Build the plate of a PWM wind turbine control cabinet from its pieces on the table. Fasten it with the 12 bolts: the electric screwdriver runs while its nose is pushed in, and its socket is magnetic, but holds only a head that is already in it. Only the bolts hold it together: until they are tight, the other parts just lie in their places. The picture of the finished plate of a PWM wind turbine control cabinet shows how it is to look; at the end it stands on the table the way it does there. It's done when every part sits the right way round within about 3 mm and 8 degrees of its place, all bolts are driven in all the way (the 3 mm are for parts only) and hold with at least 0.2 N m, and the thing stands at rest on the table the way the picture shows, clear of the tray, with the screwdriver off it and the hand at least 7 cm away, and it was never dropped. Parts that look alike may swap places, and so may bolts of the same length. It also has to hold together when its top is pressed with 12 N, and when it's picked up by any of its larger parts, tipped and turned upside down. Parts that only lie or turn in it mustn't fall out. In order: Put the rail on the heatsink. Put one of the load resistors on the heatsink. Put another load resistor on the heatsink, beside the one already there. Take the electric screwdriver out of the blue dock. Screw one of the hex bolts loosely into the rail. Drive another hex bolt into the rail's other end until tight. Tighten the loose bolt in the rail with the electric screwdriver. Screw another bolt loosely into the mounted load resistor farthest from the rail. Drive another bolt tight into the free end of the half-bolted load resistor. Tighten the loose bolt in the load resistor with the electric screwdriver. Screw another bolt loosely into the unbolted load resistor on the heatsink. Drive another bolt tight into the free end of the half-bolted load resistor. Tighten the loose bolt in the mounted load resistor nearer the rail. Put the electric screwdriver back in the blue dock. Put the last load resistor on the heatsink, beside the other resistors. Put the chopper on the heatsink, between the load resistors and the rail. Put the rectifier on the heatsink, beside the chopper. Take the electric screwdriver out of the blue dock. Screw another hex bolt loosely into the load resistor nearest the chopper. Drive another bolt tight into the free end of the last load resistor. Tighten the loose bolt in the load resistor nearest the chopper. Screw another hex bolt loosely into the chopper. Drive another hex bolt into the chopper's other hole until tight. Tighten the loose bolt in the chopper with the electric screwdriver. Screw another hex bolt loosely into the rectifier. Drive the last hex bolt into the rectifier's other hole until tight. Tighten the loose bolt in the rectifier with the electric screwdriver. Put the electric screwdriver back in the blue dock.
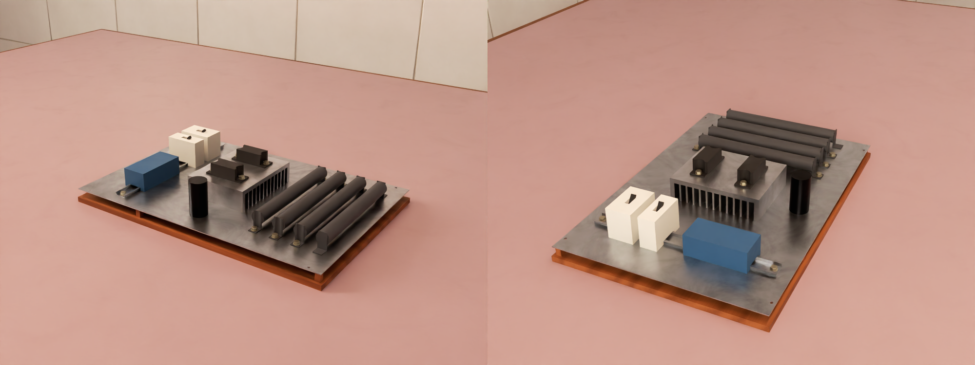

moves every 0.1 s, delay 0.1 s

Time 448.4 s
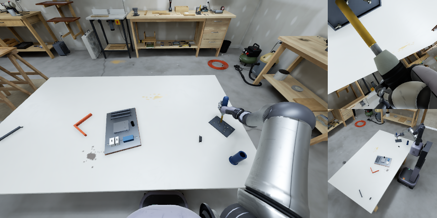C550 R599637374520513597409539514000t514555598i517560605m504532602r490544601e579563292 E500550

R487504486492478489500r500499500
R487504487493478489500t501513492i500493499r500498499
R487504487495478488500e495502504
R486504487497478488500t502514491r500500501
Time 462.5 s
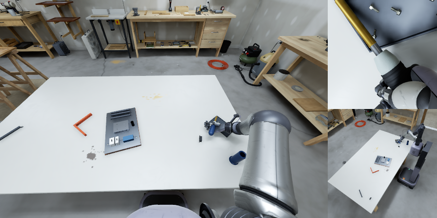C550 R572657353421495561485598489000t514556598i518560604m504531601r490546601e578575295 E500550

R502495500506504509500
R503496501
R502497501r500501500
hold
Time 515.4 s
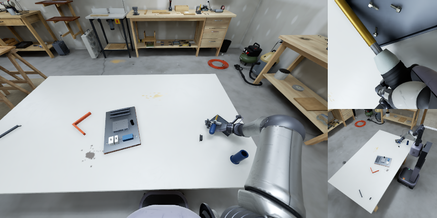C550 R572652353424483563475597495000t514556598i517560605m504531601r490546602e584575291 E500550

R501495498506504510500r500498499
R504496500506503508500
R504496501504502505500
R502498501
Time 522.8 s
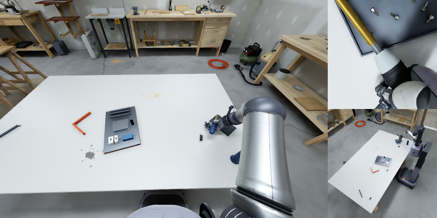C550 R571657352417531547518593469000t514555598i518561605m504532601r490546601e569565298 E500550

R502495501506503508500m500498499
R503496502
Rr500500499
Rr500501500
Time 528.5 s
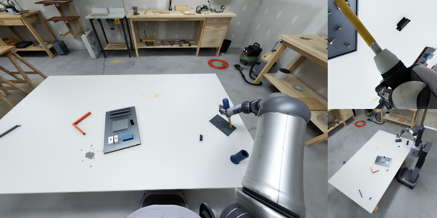C550 R593634364479544587420543458000t514556598i517560604m504531601r489546602e575560294 E500550

Rr500501500
Rr500499500
R499498499
Rr500498499
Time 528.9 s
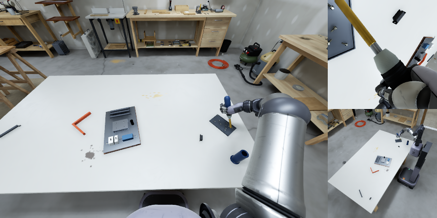C550 R594633365483547587415538462000t514556598i517560604m504531601r490546601e576561294 E500550

Rr500501500
hold
Rr500500501
Rr500498499
hold
Rr500501500
Rr500501501
hold
Rr500499500
hold
Rr500500499
Rr500501500
hold
Rr501498499
Rt502511494
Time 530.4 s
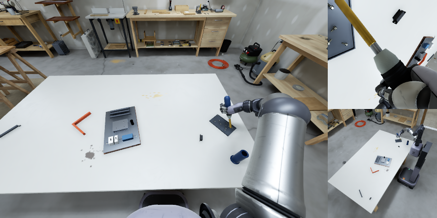C550 R594633365483547587415538462000t514556598i517560604m504531601r489546601e576561294 E500550

hold
Rt502512493
Rt502514491m500498499r500500501
Rt502515490
hold
Rt502512493m500497499r499501500
hold
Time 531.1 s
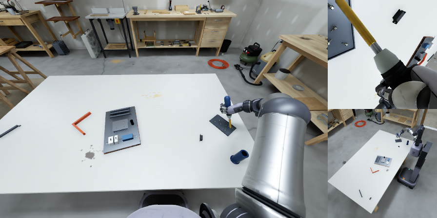C550 R594633365483547587415538462000t514556598i517560604m504532601r490545601e576561294 E500550

hold
Rt502513492r500499500
Rt502514491
hold
R499498498r500501500
R500498497t501512492m500496497
R502498493500503501500
R504498488500506501500t501511493r500498499
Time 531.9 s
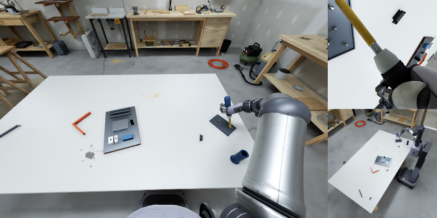C550 R594633364483547587415538462000t514556598i517560604m504532602r489546601e576561294 E500550

R509498480500511500500m500497499
R513498471499516500500e507472485
R516498464499519500500
R517498460499521501500m500496497r500501501
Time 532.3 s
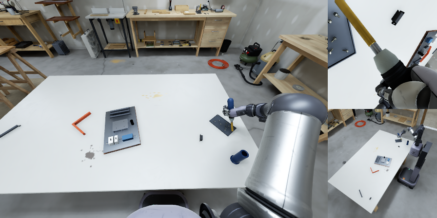C550 R598633358494547588411537474000t514556598i517560604m504532602r489544600e577555291 E500550

R516498464499519500500
R513498470499515500500
R508498480499510500500m500498499r500501500
R504499488499506500500
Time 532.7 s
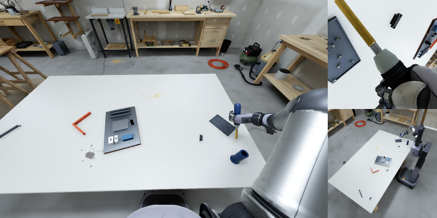C550 R604633348511547588407537492000t514556598i517560604m504531601r489545601e579547285 E500550

hold
Rr501498499
Rr501497499
R499498499
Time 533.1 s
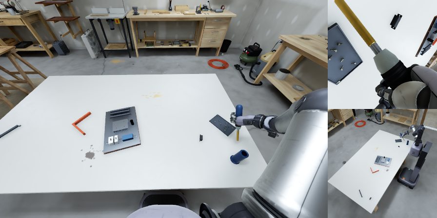C550 R605633346514547587407537495000t514556598i517560604m504531601r490545601e580545284 E500550

Rm500497498r500499500
Rr500501501
hold
Rr500502501
hold
hold
Rr500499499
hold
Rt502511493r500498499
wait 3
Rr500501500
hold
hold
Rr500499500
hold
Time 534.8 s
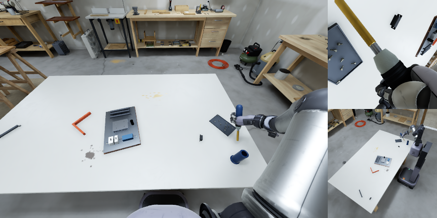C550 R605633346514547587407537495000t514556598i517560604m504531601r490544601e579545284 E500550

hold
hold
Rr500501500
hold
hold
Rr500499500
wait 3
R499498499500500501500r500501500
R500498501501500501500
R502498504504500502500
R504498508507500504500r500498500
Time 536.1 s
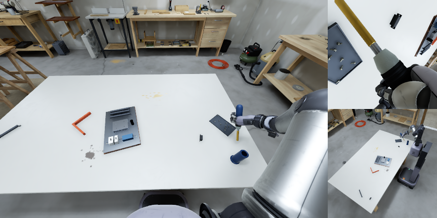C550 R605633346514547587407536495000t514556598i517560604m504531601r490545601e580545284 E500550

R507499512512500506500i500492499
R509499517516499508500
R511499520519499509500r500502501
R512499521520499510500r499504501
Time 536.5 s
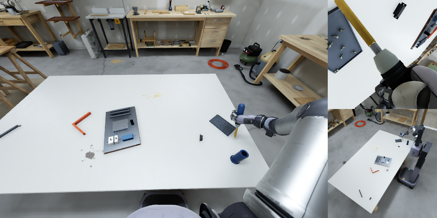C550 R607633351510536593405530499000t514556598i518560605m504531601r490544601e585550282 E500550

R512499522520499510500
R512499521519499509500r500500499
R510499517516499507500m500498499r501496498
R507498511512500505500r501495498
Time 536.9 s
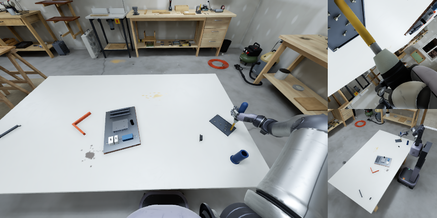C550 R611633358506516599402520503000t514556598i518560605m504531601r489547601e591563281 E500550

R504498506508500503500r500497499
R501497503r500499500
Rr500502501
hold
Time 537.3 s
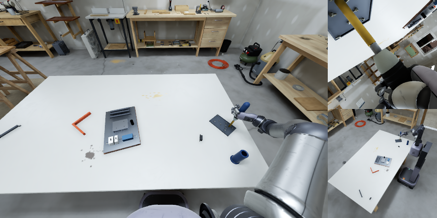C550 R612633361505507600401516504000t514556598i518560605m504531601r490543600e593571281 E500550

hold
Rr500499500
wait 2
Rr500501500
Rr500502501
hold
Rr500499499
Rt501510494
hold
R499499499r500499500
R498500499t501511493
Rt501512493
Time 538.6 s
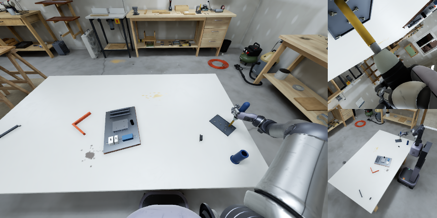C550 R612632361506507600401516504000t514555598i518560605m504531601r490544600e593571281 E500550

R498501499r500501500
R498501499
R499501499t502513492
R499500499499501500500r500499500
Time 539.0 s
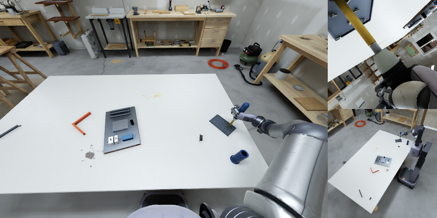C550 R612633361506507600401516504000t514555599i518560605m504531601r490545601e593572281 E500550

R500500499499503500500
R502500499500508500500
R505499499500514500500
R507499498500520500500r500501500
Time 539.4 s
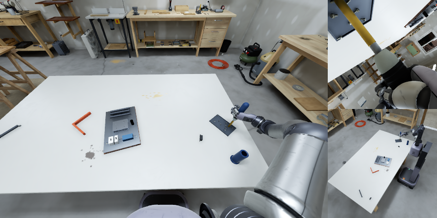C550 R612633361508507599402516507000t514555598i518560605m504531601r490544601e593571281 E500550

R508499497500523500500
R507499497500525500500e508482486
R507499496500525500500r500499500
R506499495499526500500
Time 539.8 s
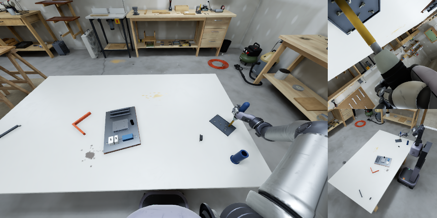C550 R616633361531506595406516530000t514555598i518560605m504532601r490545601e595565278 E500550

R506499495499525500500
R506499494499525500500
R506499494500525500500r500501500
R505499494500526500500
